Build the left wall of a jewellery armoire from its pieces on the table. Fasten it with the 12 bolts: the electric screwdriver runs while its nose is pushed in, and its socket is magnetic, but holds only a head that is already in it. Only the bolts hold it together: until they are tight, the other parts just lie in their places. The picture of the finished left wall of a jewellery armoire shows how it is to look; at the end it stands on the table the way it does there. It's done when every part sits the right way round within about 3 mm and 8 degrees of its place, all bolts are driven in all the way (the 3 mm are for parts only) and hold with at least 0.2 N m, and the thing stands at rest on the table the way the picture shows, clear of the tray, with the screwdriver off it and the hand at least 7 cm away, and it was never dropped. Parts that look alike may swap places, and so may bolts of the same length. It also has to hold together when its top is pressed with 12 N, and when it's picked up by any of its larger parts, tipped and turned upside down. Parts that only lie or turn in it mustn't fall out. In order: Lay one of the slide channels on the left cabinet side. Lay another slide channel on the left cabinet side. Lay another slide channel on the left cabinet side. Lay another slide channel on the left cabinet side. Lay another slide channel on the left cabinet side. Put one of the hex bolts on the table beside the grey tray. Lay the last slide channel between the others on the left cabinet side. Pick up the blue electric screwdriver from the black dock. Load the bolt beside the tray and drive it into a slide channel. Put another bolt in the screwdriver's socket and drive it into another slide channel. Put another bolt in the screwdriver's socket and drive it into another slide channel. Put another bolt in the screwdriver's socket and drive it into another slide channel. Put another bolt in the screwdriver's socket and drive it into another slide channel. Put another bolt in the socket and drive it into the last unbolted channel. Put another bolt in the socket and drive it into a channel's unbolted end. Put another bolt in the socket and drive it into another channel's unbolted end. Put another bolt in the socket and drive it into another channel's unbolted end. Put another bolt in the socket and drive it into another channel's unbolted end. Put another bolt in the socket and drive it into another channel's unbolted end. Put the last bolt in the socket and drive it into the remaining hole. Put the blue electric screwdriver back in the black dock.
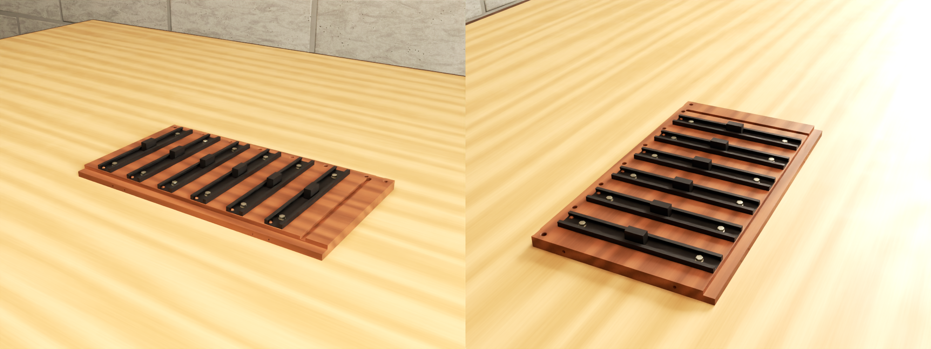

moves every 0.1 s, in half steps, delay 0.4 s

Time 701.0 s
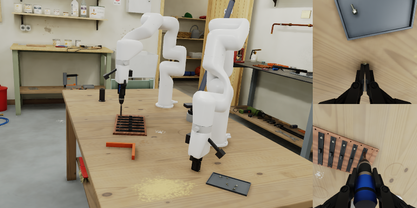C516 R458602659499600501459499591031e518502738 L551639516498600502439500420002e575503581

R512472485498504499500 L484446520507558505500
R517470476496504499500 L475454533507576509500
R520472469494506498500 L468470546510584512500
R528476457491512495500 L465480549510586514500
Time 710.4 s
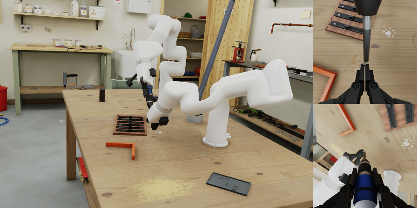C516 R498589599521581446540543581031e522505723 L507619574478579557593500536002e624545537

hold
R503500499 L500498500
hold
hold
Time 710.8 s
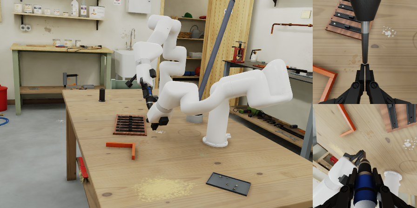C516 R497590599521581446541543581031e522505722 L507619574478579557593500536002e624545537

R500502500500500500500 L500500500
hold
hold
R500500500
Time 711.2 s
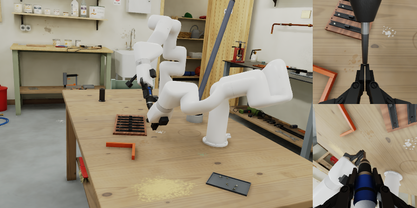C516 R498590598521581446541543581031e522505722 L507619574478579557593500536002e624545537

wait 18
R501500498498490506500
R499502497495478513500
R500502496490460526500
R500502496486442538500
R498502495481428546500
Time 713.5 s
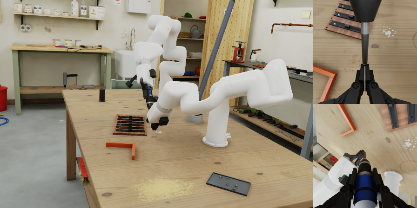C516 R498590598521581446541543580031e522505722 L507620574478579557593500536002e624545537

R498502495479418552500e501504492
R500500496479418552500
R500498494479420552500
R500498496480426548500
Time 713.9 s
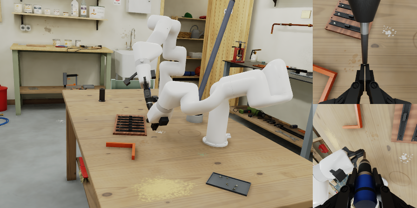C516 R497590598522582447500555584031e522506721 L507620574478579557593500536002e624545537

R500498494482434542500
hold
R500500500501502498500
R500500500503514492500
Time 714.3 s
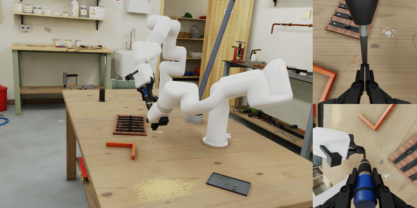C516 R497590597523582447436553555031e521506720 L507620574478579557593500536002e624545537

R500500500
hold
hold
hold
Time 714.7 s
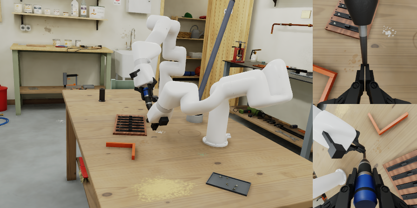C516 R497590596523582448420546538031e521506719 L507620574478579557593500536002e624545537

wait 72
L500498500500500500514
L499500502500500500510
hold
R501500498500500500500
hold
R498488506 L504498489
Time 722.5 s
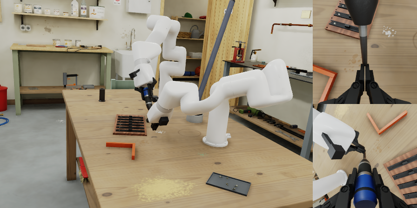C516 R497590597523582448422548541031e521506720 L507620574478579557593500536002e624545537

R494478515 L510496474500500500497
R490468533504504500500 L521498454
R489474553511508498500 L535502445500502500500
R488482574518514498500 L551504431498502499500e543516527
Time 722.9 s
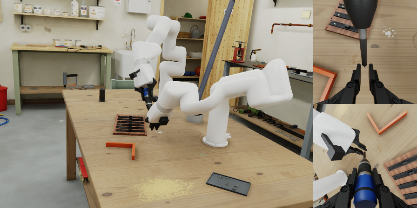C516 R497590596522582448422547541031e521506719 L507620575478579557593500536016e624545537

R484496590526520499500 L562506425496504499500
R484506601530524498500 L569508423496506499500
R485510603534528500500 L569508421496506499500
R483508605535530502500 L570508419497506497500
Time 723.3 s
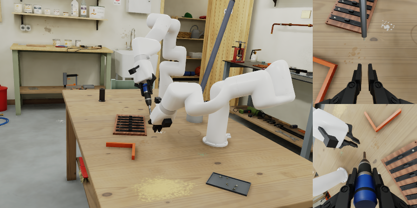C516 R496585603521584450423546545031e521504726 L512619566478579557593500536013e628546540

R485506603535532504500 L569508421495506496500
R484506603534532506500 L569510423494508498500
R485506603531532507500 L568510419494508498500e509504510
R487512600530528507500 L568510419497508497500
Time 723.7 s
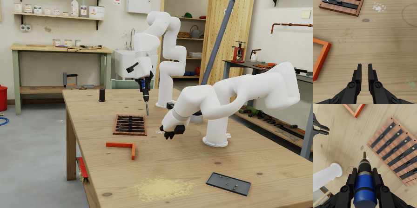C516 R492586623514593465434535566031e522501739 L526621550480581555594501533013e638549547

R486520597525526507500e504502540 L573510418495506496500
R490536573521520506500 L573510418495506496500
R497550537513512505500 L569508423495508496500
R501550513 L566508424496508499500
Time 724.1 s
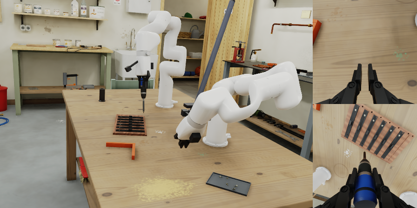C516 R489587645505599486451515586031e524501750 L540623533483583553596502528013e641549552

R500536504 L569508421496506499500
R499516502 L568510425497506497500
L569508423497506497500
L558516434496504499500
